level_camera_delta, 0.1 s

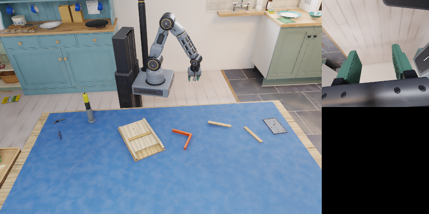R 230 956 1595, -3 97 25, -100 0 -8, 56. Base. Camera 1085, -2 61 79, 100 3 0

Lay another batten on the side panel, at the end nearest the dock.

R500500498500501500500 B561497434
